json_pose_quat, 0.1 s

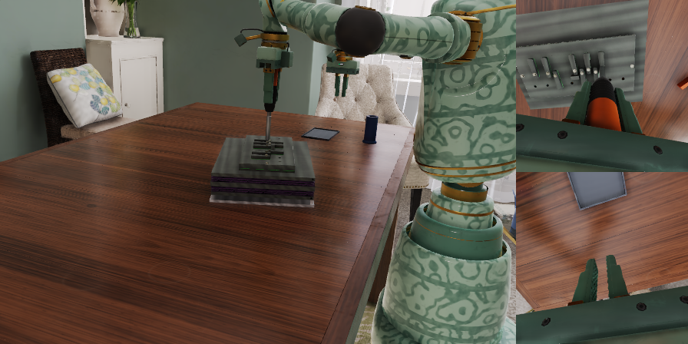R 449 -302 131, 0 0 -100, 100 -9 0, 14. L 496 336 200, 1 2 -100, 0 -100 -2, 30. Base. Camera 107 1447 391, 33 -89 -31, -93 -36 4
{"right": {"position": [0.449, -0.302, 0.131], "rotation": [0.002, -0.740, -0.673, 0.000], "gripper": 0.014}, "left": {"position": [0.496, 0.336, 0.200], "rotation": [0.011, -1.000, -0.001, -0.005], "gripper": 0.030}, "base": [0.000, 0.000, 0.000]}

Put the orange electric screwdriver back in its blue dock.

{"left": {"position": [0.495, 0.335, 0.215], "rotation": [0.010, -1.000, -0.001, -0.004], "gripper": 0.000}}
